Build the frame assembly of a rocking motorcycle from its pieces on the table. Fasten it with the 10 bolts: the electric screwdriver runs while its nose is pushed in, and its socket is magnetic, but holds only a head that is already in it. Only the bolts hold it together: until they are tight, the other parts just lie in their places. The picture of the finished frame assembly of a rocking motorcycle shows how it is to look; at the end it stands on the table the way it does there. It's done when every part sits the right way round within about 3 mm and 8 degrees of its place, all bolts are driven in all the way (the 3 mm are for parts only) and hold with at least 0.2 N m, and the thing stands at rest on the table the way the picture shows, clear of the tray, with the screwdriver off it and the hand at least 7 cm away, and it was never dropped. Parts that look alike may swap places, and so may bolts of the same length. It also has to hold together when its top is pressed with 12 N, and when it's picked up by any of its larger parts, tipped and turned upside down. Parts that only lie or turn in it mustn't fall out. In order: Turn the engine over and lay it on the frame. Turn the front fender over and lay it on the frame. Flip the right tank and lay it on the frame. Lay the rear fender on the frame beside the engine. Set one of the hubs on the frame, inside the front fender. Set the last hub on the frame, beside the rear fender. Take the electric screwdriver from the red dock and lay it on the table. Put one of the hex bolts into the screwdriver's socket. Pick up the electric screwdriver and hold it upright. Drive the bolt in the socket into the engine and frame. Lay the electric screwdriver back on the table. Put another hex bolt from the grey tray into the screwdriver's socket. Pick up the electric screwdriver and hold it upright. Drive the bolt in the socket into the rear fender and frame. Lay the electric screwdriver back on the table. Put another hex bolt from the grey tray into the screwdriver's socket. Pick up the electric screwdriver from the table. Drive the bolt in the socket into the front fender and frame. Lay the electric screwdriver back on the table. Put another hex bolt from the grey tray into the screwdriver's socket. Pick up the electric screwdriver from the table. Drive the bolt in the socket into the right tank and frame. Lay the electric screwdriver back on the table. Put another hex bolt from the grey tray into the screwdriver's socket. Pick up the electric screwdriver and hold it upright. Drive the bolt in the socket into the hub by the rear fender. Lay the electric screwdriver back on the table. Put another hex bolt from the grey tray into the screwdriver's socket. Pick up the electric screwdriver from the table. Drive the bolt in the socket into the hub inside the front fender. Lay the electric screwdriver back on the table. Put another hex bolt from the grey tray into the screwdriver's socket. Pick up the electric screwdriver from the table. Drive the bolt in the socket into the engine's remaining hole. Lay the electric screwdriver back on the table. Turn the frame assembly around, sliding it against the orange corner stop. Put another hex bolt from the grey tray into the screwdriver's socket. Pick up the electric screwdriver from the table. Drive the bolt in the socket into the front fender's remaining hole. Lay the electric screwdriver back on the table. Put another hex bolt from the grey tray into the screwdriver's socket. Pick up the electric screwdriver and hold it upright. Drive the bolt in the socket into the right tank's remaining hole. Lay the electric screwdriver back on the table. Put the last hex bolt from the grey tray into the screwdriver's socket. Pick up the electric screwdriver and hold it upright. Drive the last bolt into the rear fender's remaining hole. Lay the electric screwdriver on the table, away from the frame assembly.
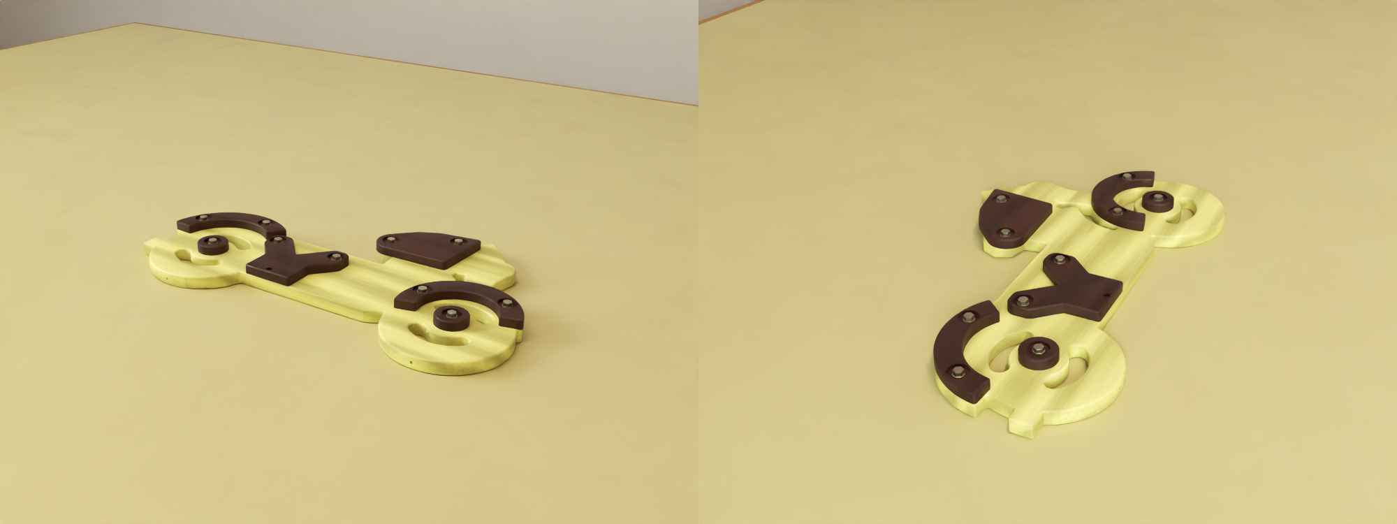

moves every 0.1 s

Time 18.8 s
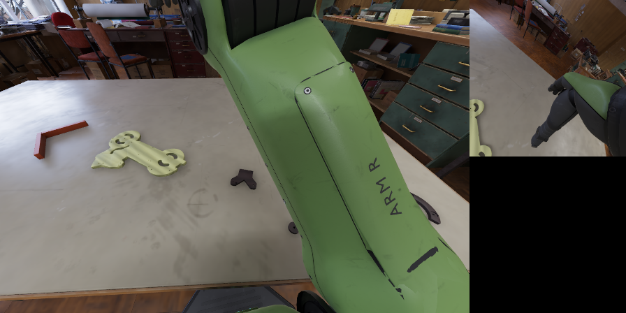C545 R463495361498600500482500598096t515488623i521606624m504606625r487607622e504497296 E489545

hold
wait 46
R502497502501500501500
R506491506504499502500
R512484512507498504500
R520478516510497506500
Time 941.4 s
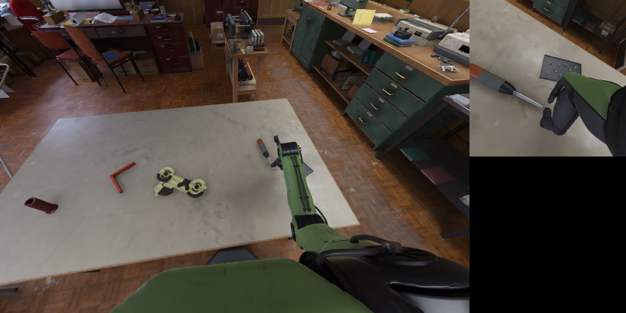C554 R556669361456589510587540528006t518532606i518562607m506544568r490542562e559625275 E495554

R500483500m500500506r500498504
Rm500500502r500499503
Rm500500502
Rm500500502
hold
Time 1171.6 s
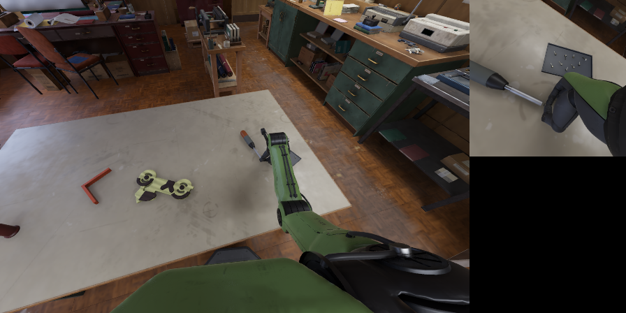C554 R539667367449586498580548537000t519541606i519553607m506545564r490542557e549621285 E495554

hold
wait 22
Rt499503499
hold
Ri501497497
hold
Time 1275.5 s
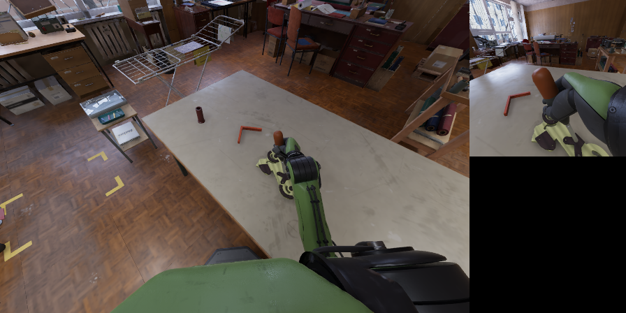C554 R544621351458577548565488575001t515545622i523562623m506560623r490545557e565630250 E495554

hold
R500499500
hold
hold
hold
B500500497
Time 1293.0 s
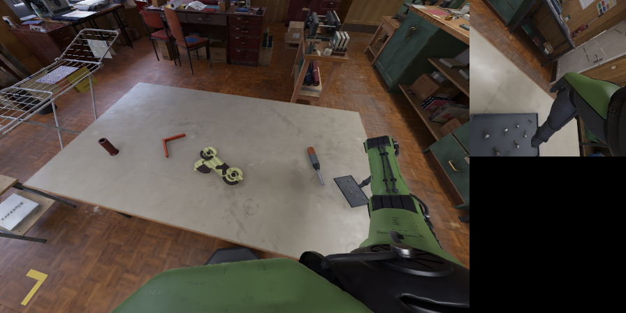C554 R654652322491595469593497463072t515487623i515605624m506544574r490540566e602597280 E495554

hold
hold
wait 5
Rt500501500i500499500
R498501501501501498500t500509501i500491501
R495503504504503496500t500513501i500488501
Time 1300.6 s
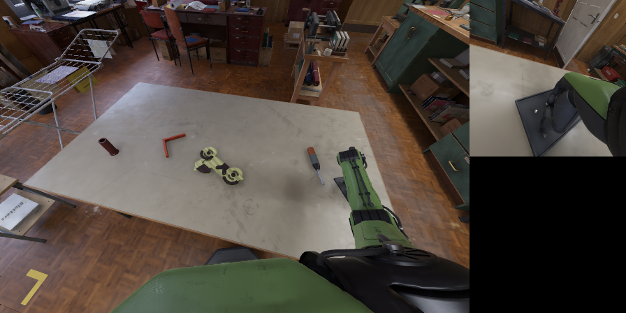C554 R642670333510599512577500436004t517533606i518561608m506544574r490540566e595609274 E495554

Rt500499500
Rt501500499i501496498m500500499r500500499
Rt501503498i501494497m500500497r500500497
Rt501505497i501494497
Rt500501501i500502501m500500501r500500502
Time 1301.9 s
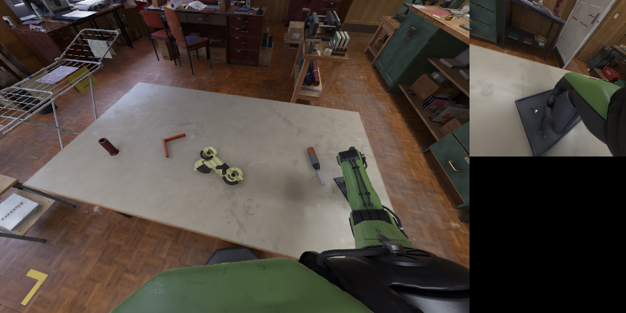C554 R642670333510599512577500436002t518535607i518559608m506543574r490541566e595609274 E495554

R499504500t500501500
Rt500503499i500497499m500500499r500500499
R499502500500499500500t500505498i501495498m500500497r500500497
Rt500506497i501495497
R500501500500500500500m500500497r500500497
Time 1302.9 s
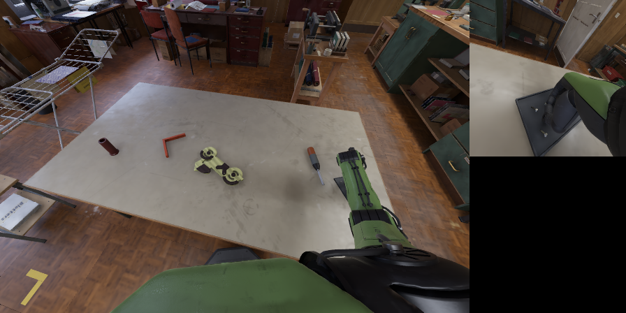C554 R642671333509599513577501437000t518540605i519554606m506543567r490541559e594609274 E495554

Rt501504499i501496499m500500497r500501497
hold
Rm500501498r500501498
R500500500t500503499
R500496500t500502499i500498499m500501500r500501500
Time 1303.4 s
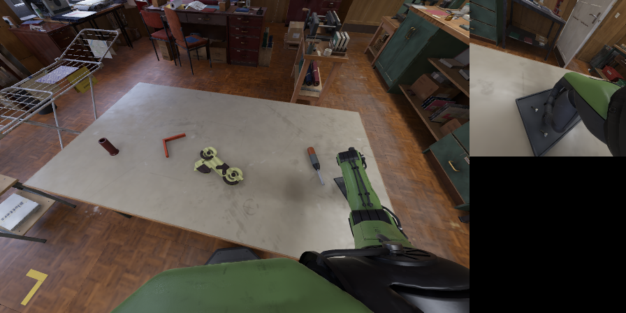C554 R642671333509599513577501437000t518541605i520554607m506544563r490542556e594609274 E495554

R500490499499500499500m500500501r500500502
R500483499499501498500t500503499i500497499
R500478500498501498500r500500501
R500476501498502499500r500500499
R500479501498502499500t500504498
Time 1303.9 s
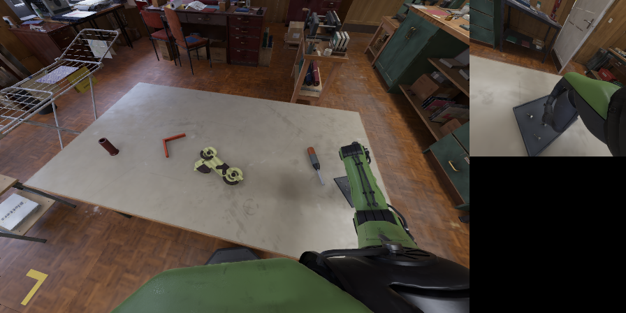C554 R642661333512599510576497435000t518541606i519554607m507544564r490542557e596608274 E495554

R500488500
R500496499499501500500
hold
hold
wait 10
Rt501503499r500500501
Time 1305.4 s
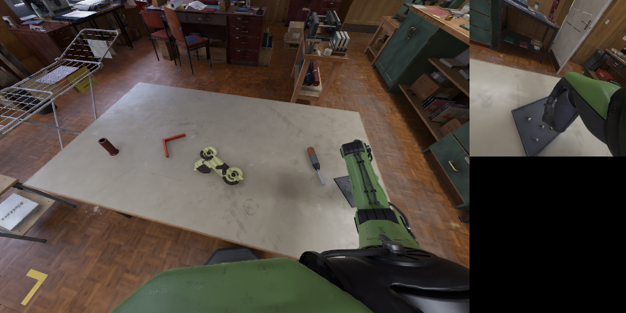C554 R642659333512599509575496434000t518541606i519554607m507544564r490542557e597607274 E495554

hold
hold
Ri501496498
hold
Rt500503498
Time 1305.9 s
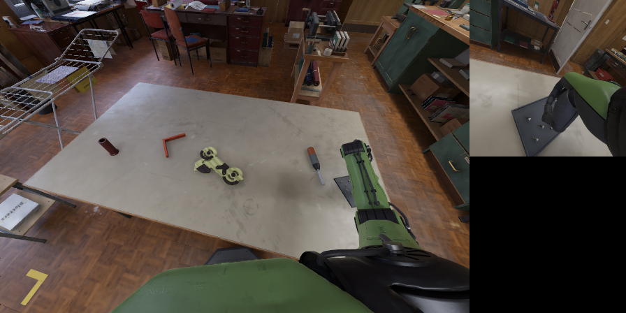C554 R642659333512599509575496434000t518541606i519554608m506544564r490542557e597607274 E495554

hold
hold
hold
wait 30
Rt500503499
hold
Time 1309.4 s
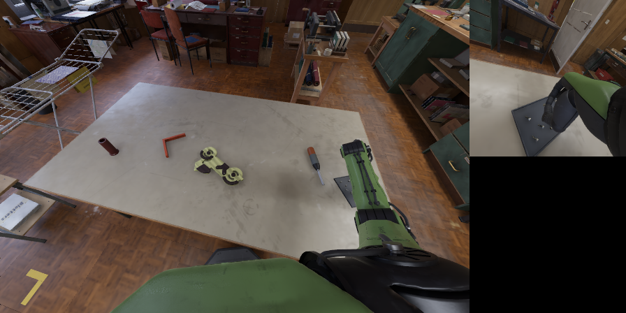C554 R642659333512599509575496434000t518541606i519553608m506544564r490542557e597607274 E495554

hold
hold
Ri501496497
hold
hold
hold
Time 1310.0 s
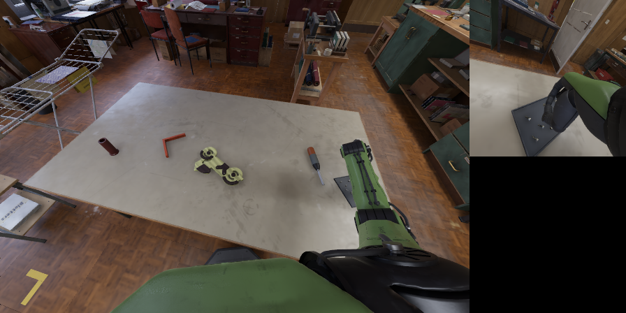C554 R642659333512599509575496434000t518541606i520553608m506544564r490542557e597607274 E495554

hold
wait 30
R500497500
R500491500e500491500
R500482500e500481500
R500475500e500474499
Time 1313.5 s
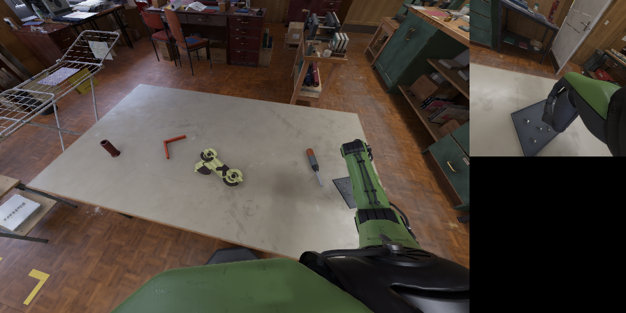C554 R642659333512599509575496434000t518541606i520553608m506544564r490542557e597608274 E495554

R499472500e500471499
R500471500e500470499
R500473500e499470499
R500479499e499474499
R499487499e498482499
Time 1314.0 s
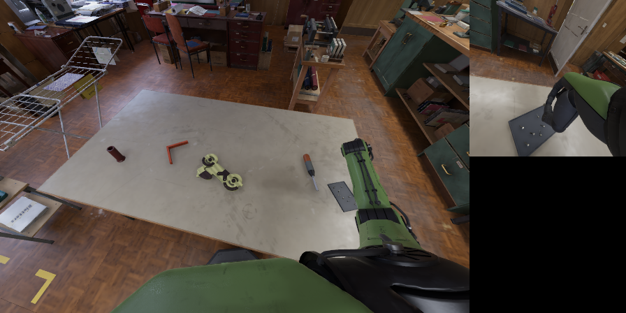C554 R642658333513599509575496434000t518541606i520553608m506544564r490542557e597608274 E495554

Rt501503498
hold
Ri500497497
hold
hold
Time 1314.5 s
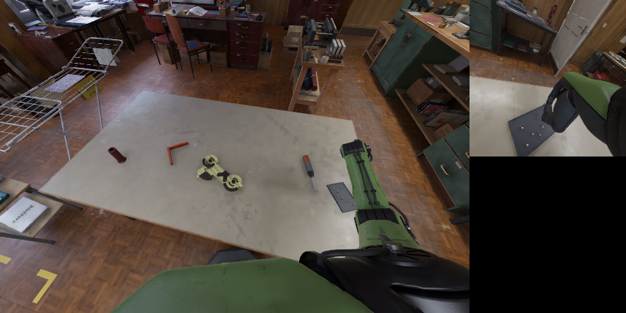C554 R642659333512599509575496434000t519541606i519554607m506544564r490542557e597607274 E495554

Rt500503499
hold
hold
hold
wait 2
R500501498500499500500
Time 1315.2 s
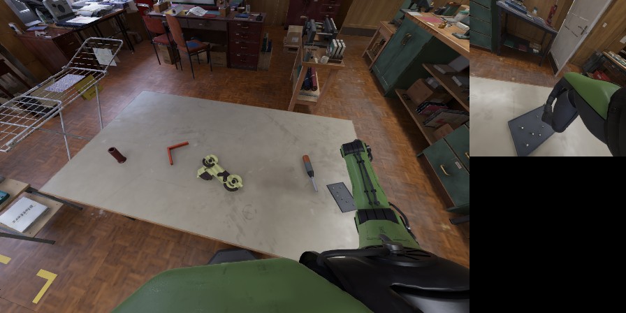C554 R642659333512599509575496434000t519541606i519554607m506544564r490542557e597607274 E495554

R500504494499495499500
R499507488497491499500
R497510483495487498500
R496512480495485498500
R494513478494484499500
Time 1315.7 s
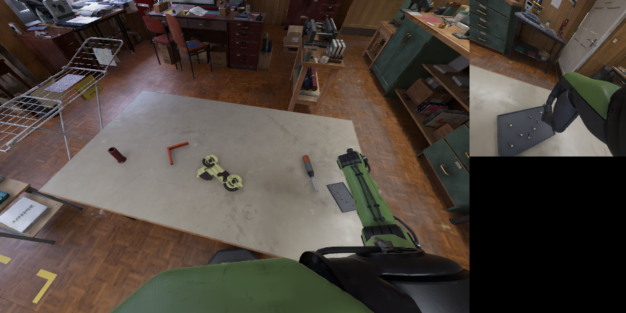C554 R641664325514599505587490451000t519541606i519554607m506544564r490542557e599610264 E495554

R492512477493484499500
R490511477493483500500
R489510476493483500500
R487510476493484501500
R486509476493484501500
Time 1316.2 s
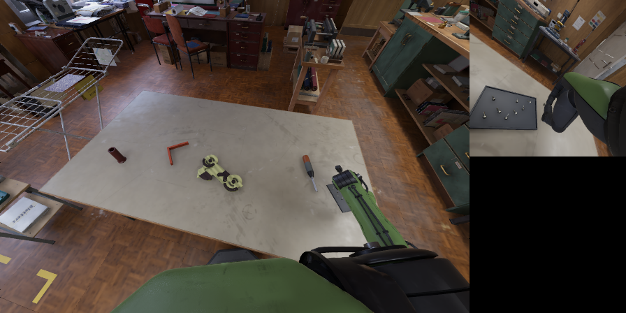C554 R636669313515599497596485478000t519541606i519554607m506544564r490542557e603610248 E495554

R484509475493484502500
R483508475493484502500
R482507474493484502500
R481506474493484503500
R480505474493485503500
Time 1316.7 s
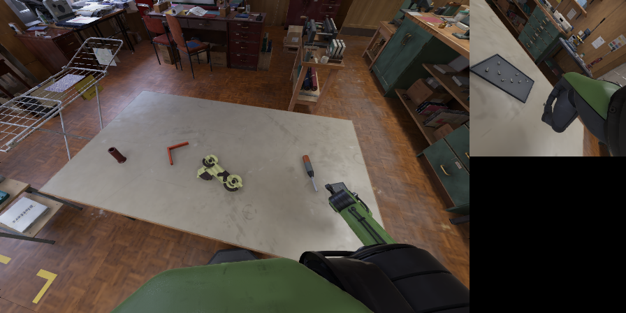C554 R626672298514598488598488512000t519541606i519554607m506544564r490542557e606607232 E495554

R481504477493486503500
R484503481494489503500
R488502487496493502500
R494502494
R498501498500499501500
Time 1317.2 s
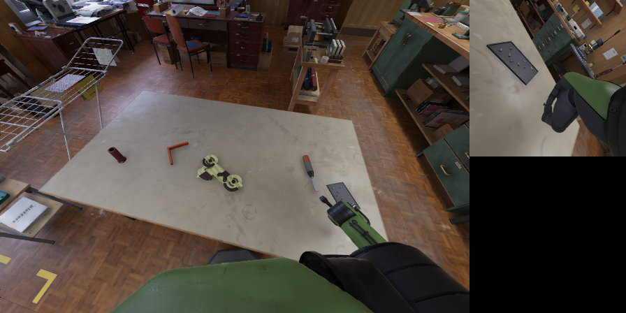C554 R621674291513598482596492527000t519541606i519554607m506544564r490542557e608603224 E495554

hold
hold
hold
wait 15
Rt499502499
hold
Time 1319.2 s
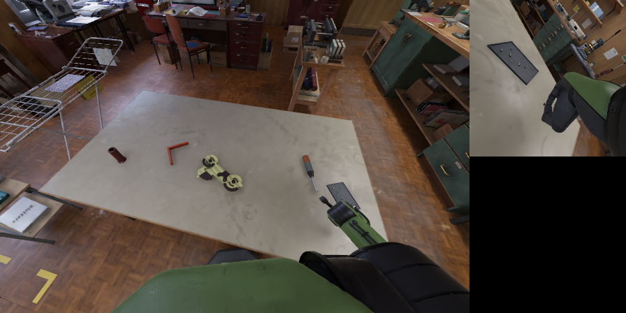C554 R620674290513598483596492527000t518541606i519554607m506544564r490542557e608603224 E495554

hold
hold
hold
hold
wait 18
Rt500503499
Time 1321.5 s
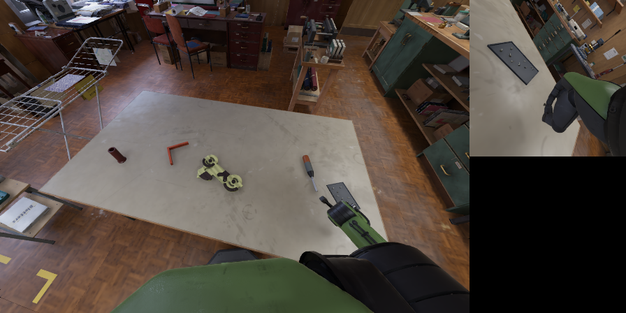C554 R620674290513598483596492527000t518541606i519554607m506544564r490542557e608603224 E495554

R499500502 B500500507
R496499508499498501500 B500500522
R491497518499496502500 B500500540
R487496525499494503500 B500500555
R486496526500493503500 B500500565
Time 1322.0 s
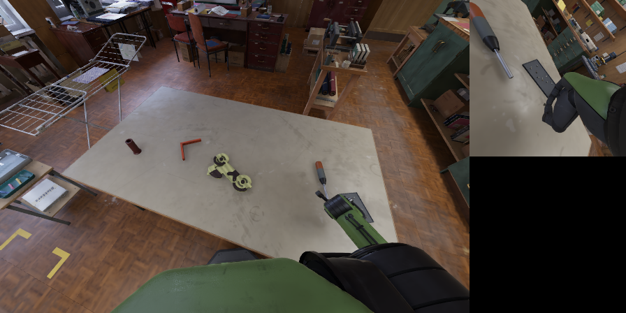C554 R616673298511598482594496533000t518541606i519554607m506544564r490542557e605606225 E495554

R488496521500494503500 B500500569
R491498513500496502500 B500500566
R496499504 B500500560
R503500495501501500500 B500500548
R508502487501504498500 B500500532
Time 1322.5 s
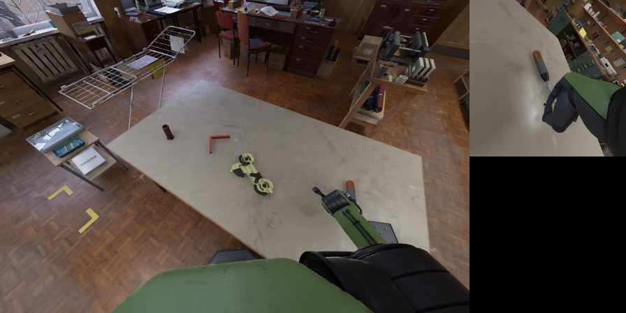C554 R615672301510598483593497536000t518541606i519554607m506544564r490542557e604609228 E495554

R512503479500506497500 B500500514
R514504473500507497500
R512504475501506497500
R508502484500504498500
R504501492
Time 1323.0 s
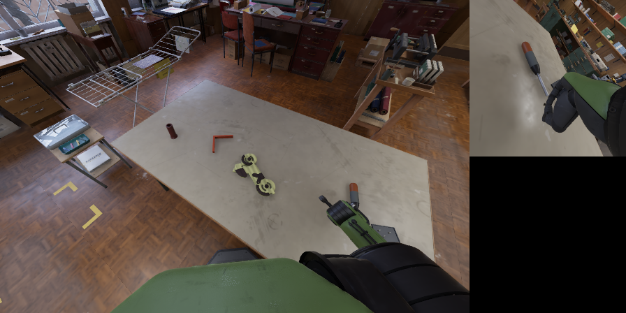C554 R620674291513598482596493527000t518541606i519554607m506544564r490542557e607604225 E495554

hold
hold
hold
hold
hold
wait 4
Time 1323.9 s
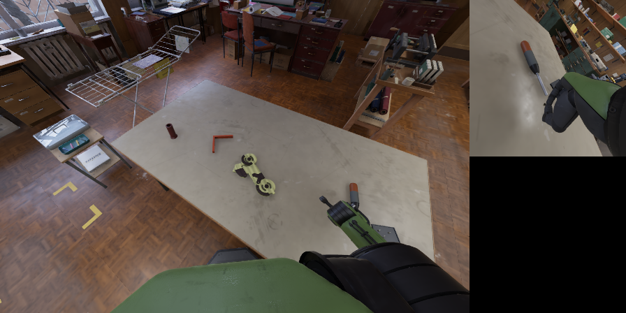C554 R621674290513598482596492527000t518541606i519554607m506544564r490542557e608603224 E495554

R501500500501501500500
R503502499503504500500
R507503498505507499500
R509504497507509499500
R511505497509511499500
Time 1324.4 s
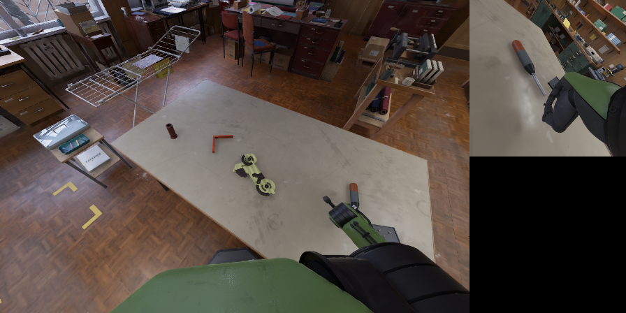C554 R623675290512599489598490516000t518541606i519554607m506544564r490542557e608603224 E495554

R512506497510512499500
R514506496510513498500
R514505495510513498500
R513504494511513498500
R513504494511512498500
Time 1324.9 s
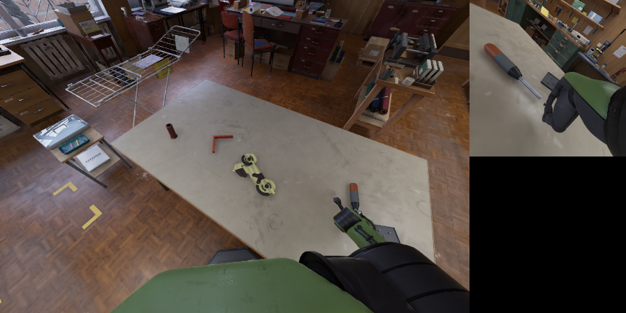C554 R630678288514599505599487491000t518541606i519554607m506544564r490542557e609601223 E495554

R514506494510512498500t501503499
R513509494510513499500
R511511494510512500500
R510513495508511500500
R508513498506509501500
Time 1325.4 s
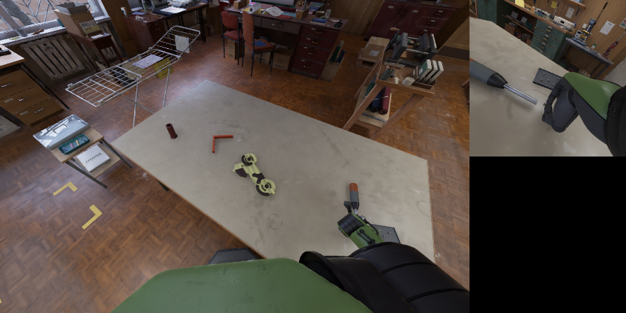C554 R637684286517597518594490468000t518541606i519554607m506544564r490542558e608602222 E495554

R506510504504506501500
R504506506
R502503504501501500500
hold
hold
hold
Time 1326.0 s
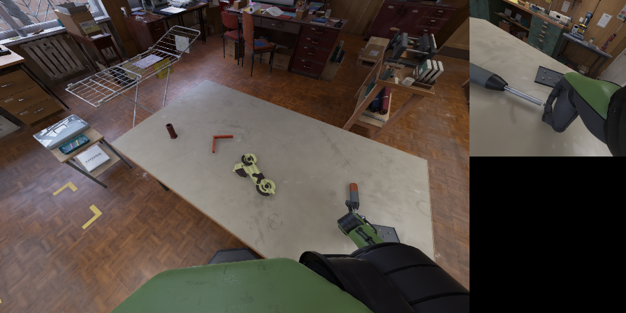C554 R638686288517597520593492464000t518541606i519554607m506544564r490542557e606605224 E495554

Ri500496498
hold
hold
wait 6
Rt500503498
hold
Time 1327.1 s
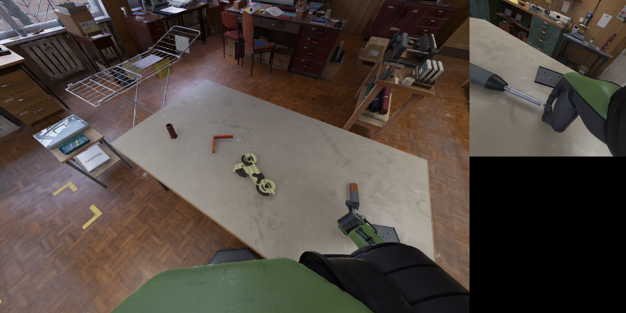C554 R638686288517597520593491464000t518541606i519554607m507544564r490542557e606605224 E495554

hold
hold
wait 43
R499500502
R500500503
R500500504500500500500
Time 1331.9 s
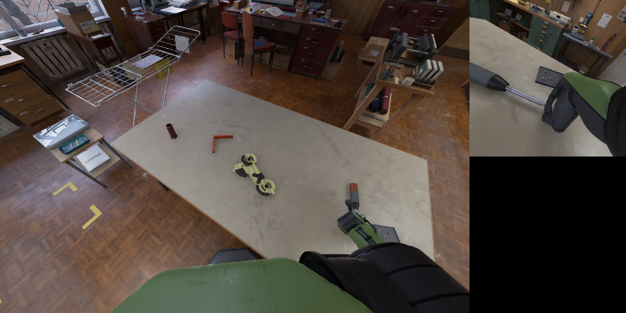C554 R639686288517597520593492464000t518541606i519554607m507544564r490542557e606605225 E495554

R501500503
R501499503
R501499503
R501499503
R500500503i501496498
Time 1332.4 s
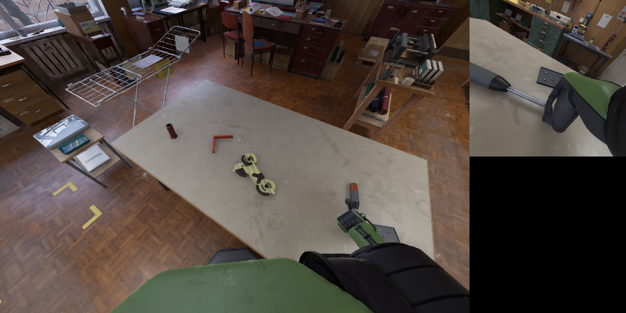C554 R639686289517597520593491464000t517541606i519554607m507544564r490542557e606605226 E495554

hold
hold
hold
hold
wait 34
R500500500501499500500
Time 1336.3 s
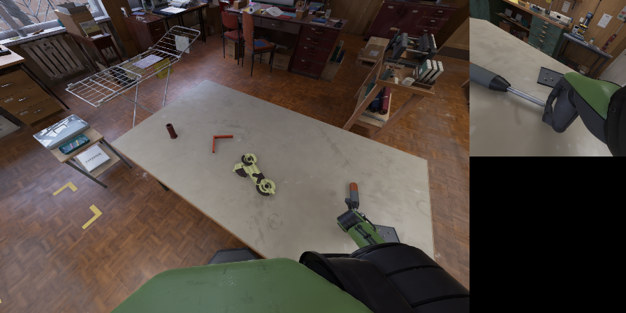C554 R639686290517597520593492464000t517541606i519554607m507544564r490542557e606606226 E495554

Rt501503499
R500500499500498500500
hold
R500500498501499500500
R499500498501499500500
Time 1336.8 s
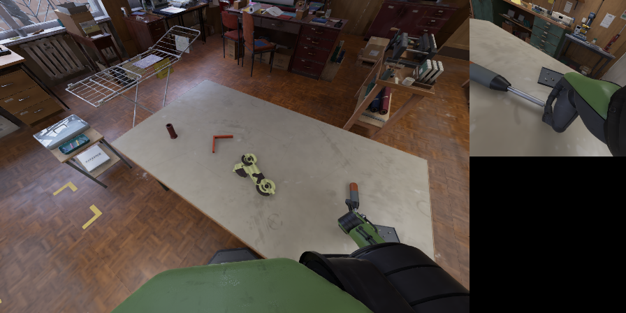C554 R639686289516596522594492466000t518541606i519554608m507544564r490542557e607604225 E495554

R499500498
R499500499500499500500
R499500499501499501500
R499500498501499501500
R499500498501499500500
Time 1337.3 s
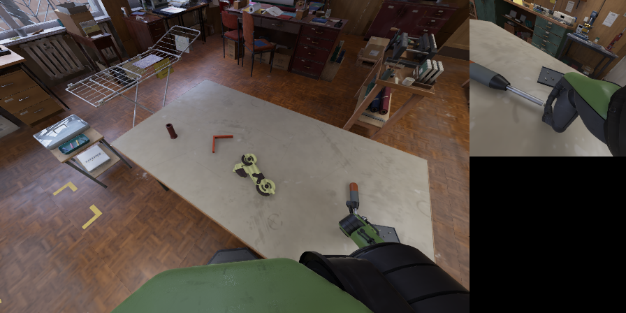C554 R638686288515596523594493468000t518541606i519554608m507544564r490542557e607603223 E495554

R500500499500499500500
hold
R500500500
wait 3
Rt501503498
hold
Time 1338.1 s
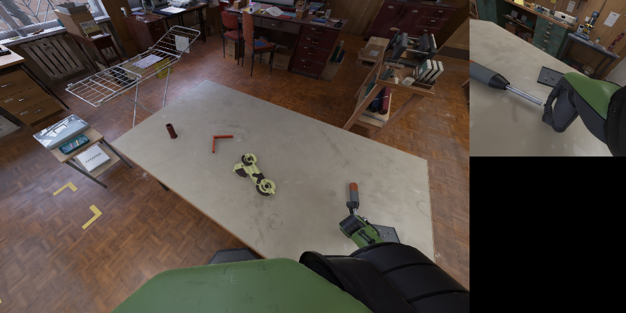C554 R638686288514596523595494468000t518541606i519554608m507544564r490542557e608603223 E495554

hold
hold
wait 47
R500500500501500500500
R500500500502499500500
R500500500502499501500
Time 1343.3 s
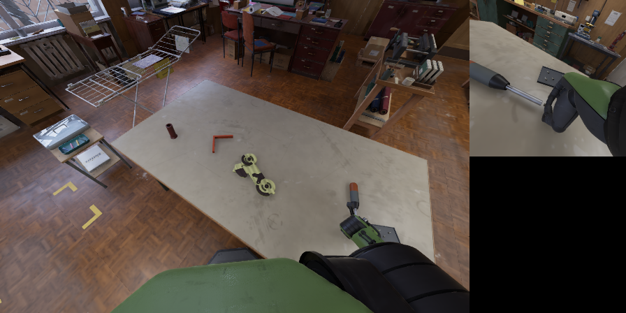C554 R638686288514596525595494469000t518541606i519553608m507544564r490542557e608603223 E495554

R500500500502499501500
R500500501502499501500
R500500501503499501500
hold
R501500500502500501500
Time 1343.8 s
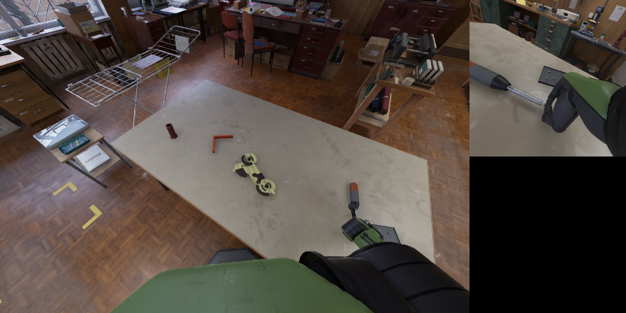C554 R638686289512595529595497470000t518541606i519553608m507544564r490542557e609601222 E495554

R501500500503500501500
R500500500503499501500
R500500500502499501500
R500500500502499501500
R500500500502499501500
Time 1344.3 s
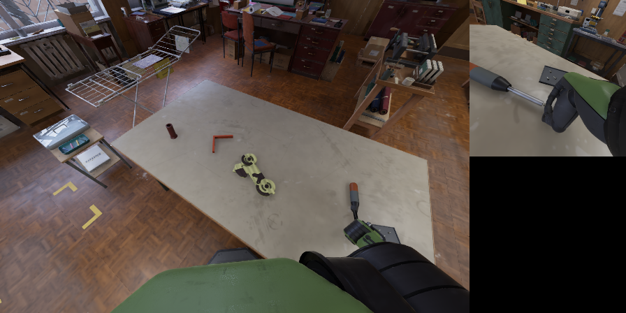C554 R639686289510594533596500471000t518541606i519553608m507544564r490542557e610600221 E495554

R499499501502499501500
R499499501502500501500
R500500500502500501500
R500500501502499501500
R501500502
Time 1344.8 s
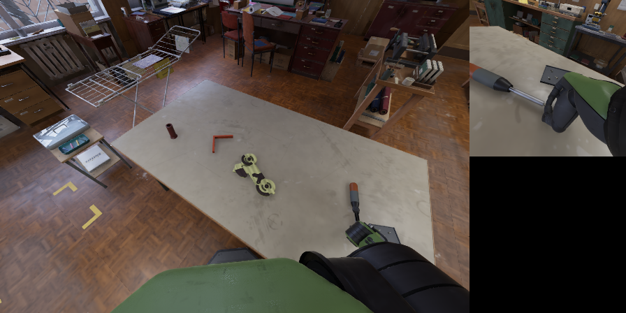C554 R639686289508593537596503472000t518541606i519553608m507544564r490542557e611598220 E495554

R501500502
R501500503
Rt501503499
hold
hold
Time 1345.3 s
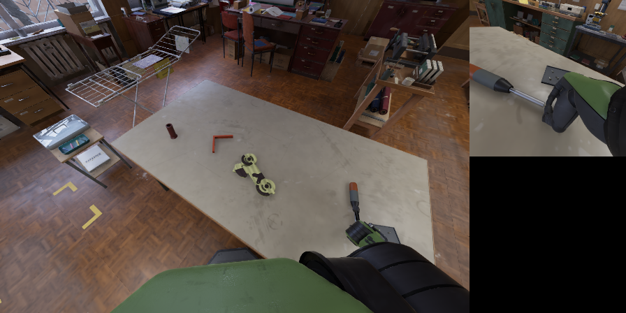C554 R639686290508593537596503473000t518541606i519553608m507544564r490542557e610599221 E495554

hold
hold
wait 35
R499500499
R498500497
R498500496
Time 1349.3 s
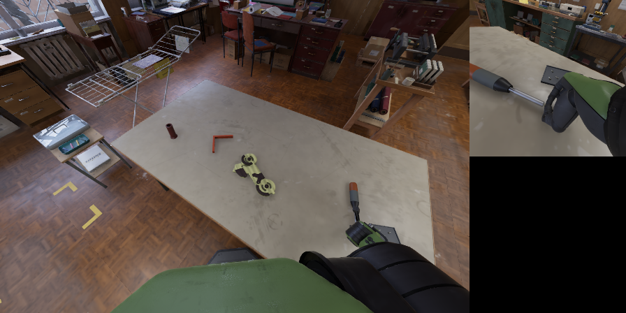C554 R639686289508593537596503473000t518541606i519553608m507544564r490542557e611598220 E495554

R498500497t501503498
hold
R499500499i500497498
hold
hold
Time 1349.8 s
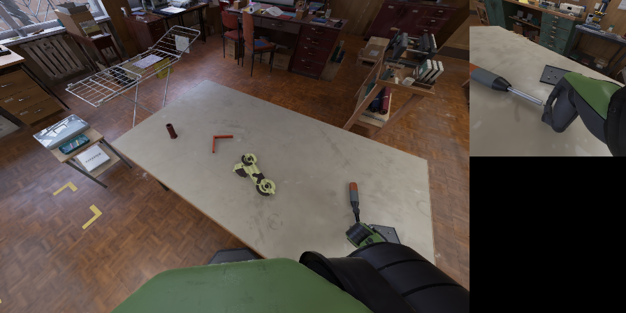C554 R638686289508593537596503473000t519541606i519553607m507544564r490542557e611598220 E495554

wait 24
Rt500503499
hold
hold
hold
hold
Rt500503498
hold
